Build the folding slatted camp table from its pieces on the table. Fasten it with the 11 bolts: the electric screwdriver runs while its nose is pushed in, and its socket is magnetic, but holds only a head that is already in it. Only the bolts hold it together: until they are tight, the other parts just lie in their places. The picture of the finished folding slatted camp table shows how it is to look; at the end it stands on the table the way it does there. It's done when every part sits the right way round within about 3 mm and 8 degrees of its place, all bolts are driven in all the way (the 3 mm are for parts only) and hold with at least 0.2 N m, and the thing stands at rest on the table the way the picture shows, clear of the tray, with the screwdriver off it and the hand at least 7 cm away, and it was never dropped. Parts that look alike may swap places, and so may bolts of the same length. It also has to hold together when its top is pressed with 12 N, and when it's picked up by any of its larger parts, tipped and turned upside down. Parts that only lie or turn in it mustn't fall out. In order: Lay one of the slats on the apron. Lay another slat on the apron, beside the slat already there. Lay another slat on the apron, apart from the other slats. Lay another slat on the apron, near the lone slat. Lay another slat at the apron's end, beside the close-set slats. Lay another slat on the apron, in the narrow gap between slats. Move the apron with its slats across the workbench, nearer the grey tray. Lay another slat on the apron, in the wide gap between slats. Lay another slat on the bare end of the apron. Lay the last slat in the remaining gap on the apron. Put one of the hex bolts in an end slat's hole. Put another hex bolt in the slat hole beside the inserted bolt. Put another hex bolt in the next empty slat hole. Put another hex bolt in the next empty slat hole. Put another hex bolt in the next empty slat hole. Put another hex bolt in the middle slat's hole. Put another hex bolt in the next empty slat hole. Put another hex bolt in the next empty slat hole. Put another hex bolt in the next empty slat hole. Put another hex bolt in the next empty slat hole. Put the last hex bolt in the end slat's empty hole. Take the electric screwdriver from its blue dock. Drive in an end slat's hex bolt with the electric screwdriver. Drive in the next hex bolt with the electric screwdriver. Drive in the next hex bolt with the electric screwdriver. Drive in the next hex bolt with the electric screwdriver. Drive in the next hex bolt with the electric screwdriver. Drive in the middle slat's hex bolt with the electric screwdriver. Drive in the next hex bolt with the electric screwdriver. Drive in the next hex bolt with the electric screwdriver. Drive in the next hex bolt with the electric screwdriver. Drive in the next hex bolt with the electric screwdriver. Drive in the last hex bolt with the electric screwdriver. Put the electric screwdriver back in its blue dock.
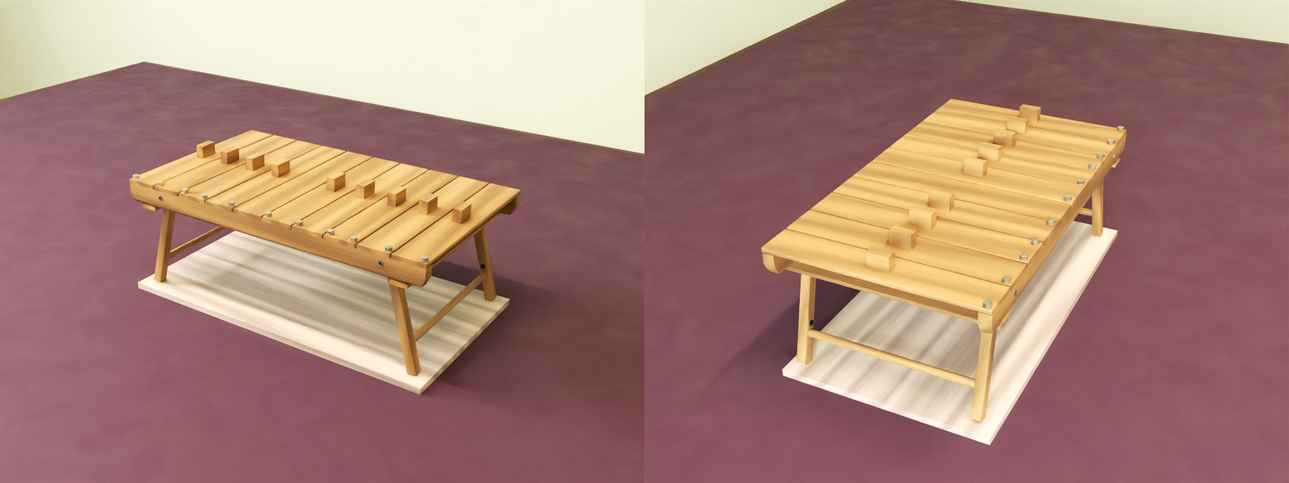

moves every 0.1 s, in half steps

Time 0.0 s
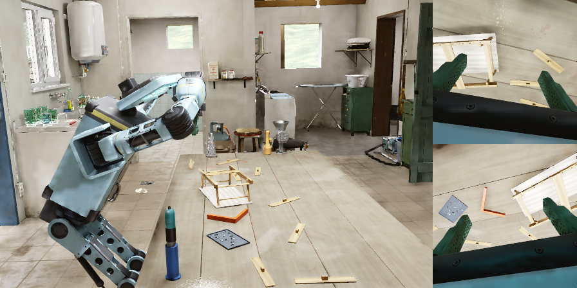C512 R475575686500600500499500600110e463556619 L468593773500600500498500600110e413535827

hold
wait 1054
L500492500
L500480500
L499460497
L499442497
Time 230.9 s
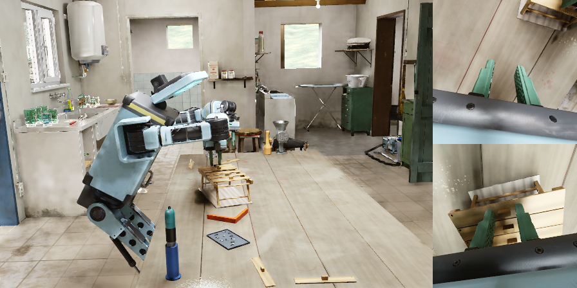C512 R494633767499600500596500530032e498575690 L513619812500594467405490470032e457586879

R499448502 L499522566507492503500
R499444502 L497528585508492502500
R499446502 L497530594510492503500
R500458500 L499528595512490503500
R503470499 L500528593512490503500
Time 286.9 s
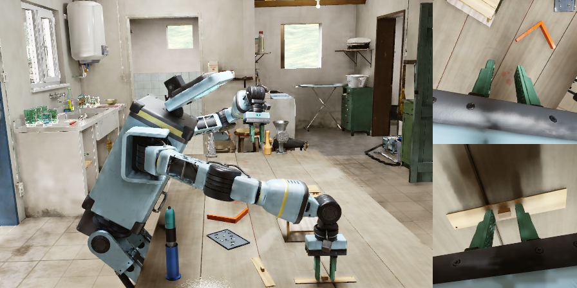C512 R576663532499600499400499499032e502588539 L542592699500594466404490473032e507577775

hold
hold
hold
hold
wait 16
R499496502
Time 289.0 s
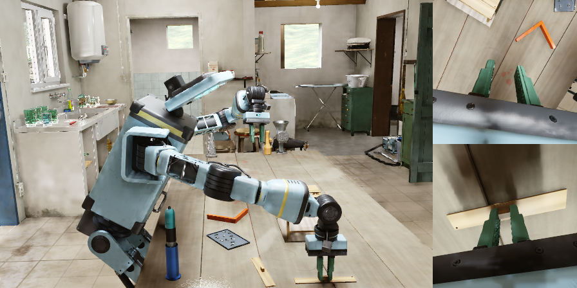C512 R576663532499600500400499500017e502589539 L542592699500594466404490473032e507577775

R499486502
R500470504500496500500
R501450512500488500500
R502434528500476500500
R501428554500458500500
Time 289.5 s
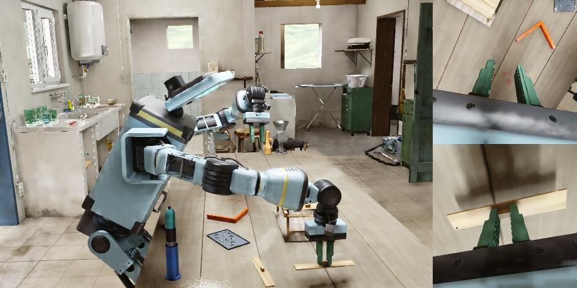C512 R576652535500600499401500490017e501583537 L542592699500594466404490473032e507577775

R502430574500444500500
R502434583499438502500
R503438586499438502500e513466515
R504438584500438500500
R502440583502438501500
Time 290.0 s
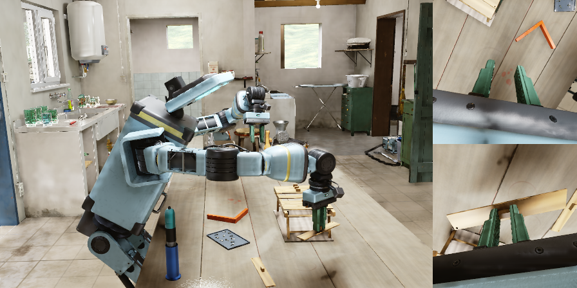C512 R577634557500600498422499437017e503575539 L542592699500594466404490473032e507578775

R499448586502438501500
R497464585500438500500
R500476582500436500500
R502488583500438500500
R502498583500438500500
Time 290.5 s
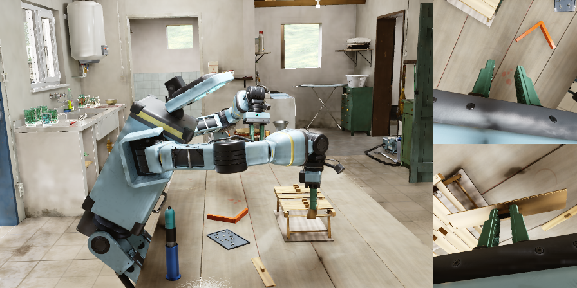C512 R577625582500600499478499403017e508571546 L542592699500594466404490473032e507578775

R502502583500438500500e526494539
R501502580500438500500
R501500580500438500500
R501498580502438501500
R503498581502436501500
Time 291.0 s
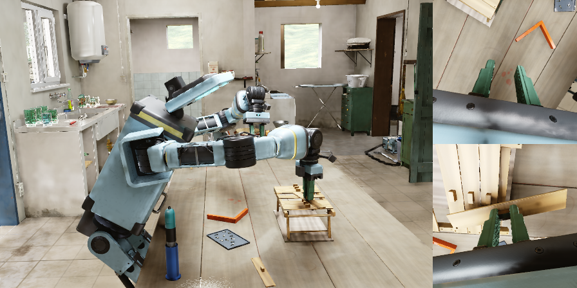C512 R578625605500600499537499407017e516570558 L542592699500594466404490473032e507578775

R503498581500438500500
R501498580499438497500
R501498580501438498500
R500500582500438500500
R501502585500436500500
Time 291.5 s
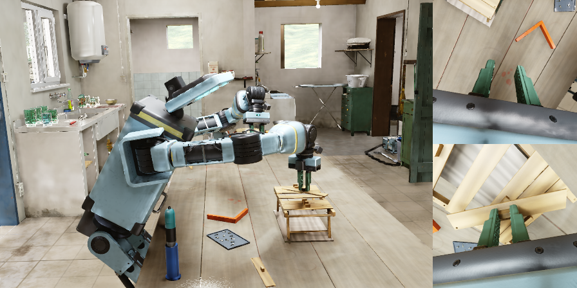C512 R579625628501600499583499445017e522571574 L542592699500594466404490473032e507578775

R504502584500436500500
R504502584500438500500
R502506579500442500500
R502514561500452500500
R502522543501466498500
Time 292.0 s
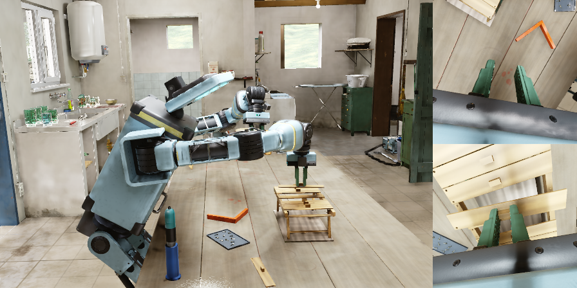C512 R580627648500600499600500495017e525573593 L542592699500594466404490473032e507578775

R501526521501482498500
R499522506
R500512500
hold
hold
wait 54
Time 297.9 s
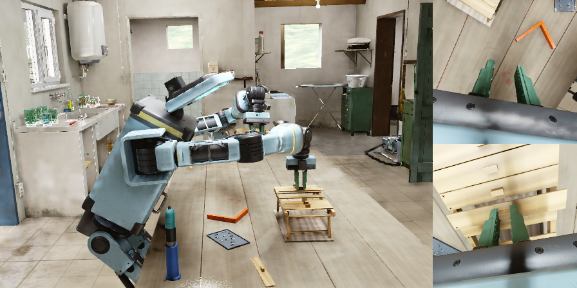C512 R580631649501600499600499499017e525576595 L542592699500594466404490473032e507578775

R498506499
R496514500502498501500
R496516500
R498514499
R499510497
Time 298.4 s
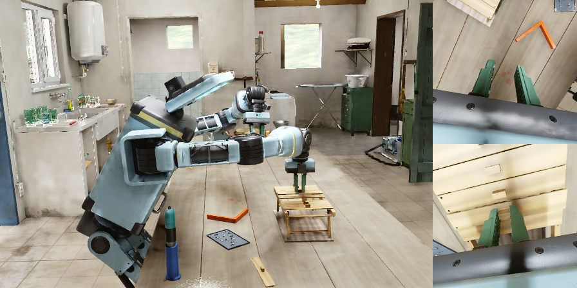C512 R579634649500600500600500500017e525577594 L542592699500594466404490473032e507578775

R499508497
R500506500
R500506500
hold
R500506500
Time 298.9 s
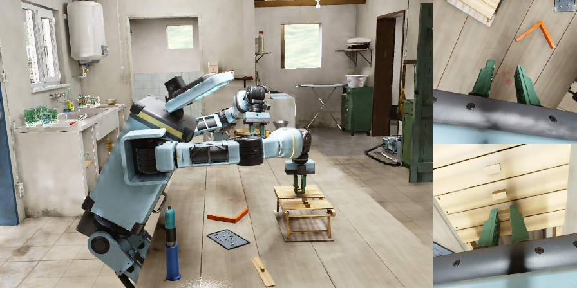C512 R579635649500600500600500500017e525578594 L542592699500594466404490473032e507578775

hold
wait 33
R499504502500500500515
R499502502
hold
R500498500
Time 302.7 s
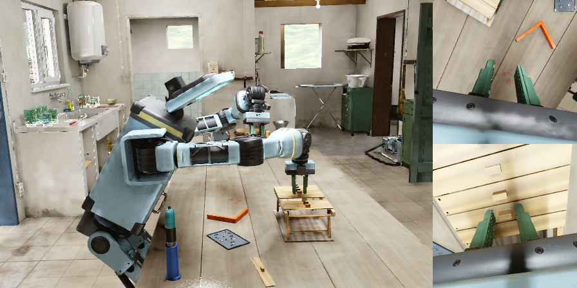C512 R579636649500600500600500500032e525578594 L542592699500594466404490473032e507578775

hold
hold
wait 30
R500496500
R500484500
R498470495500502500500e499476493
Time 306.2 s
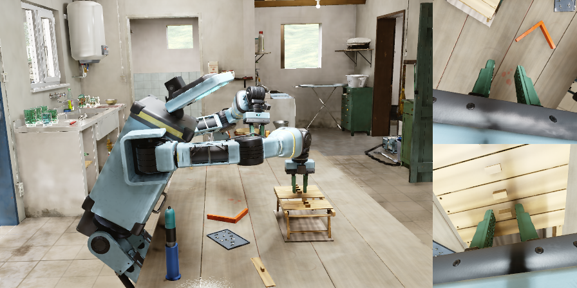C512 R579634649500600500600500500032e525577594 L542592699500594466404490473032e507578775

R494458486500506500500 Le497494501
R486456469500512500500e494474462
R476462444500522500500
R465488421499530502500
R461492410500534500500
